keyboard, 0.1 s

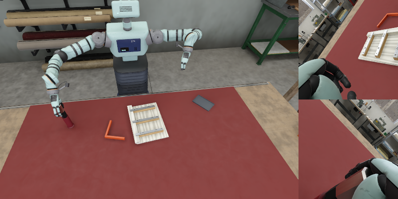R -539 811 617, 5 100 -5, 13 -5 -99, 54, tips 12 6 104, 18 73 106, 3 73 105. L 234 689 895, 0 100 0, 21 0 98, 2, tips 15 -29 91, 15 -51 91, 6 -36 63. Base. Camera 981, 1 75 66, 100 -1 0

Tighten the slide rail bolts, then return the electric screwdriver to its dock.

R> z4
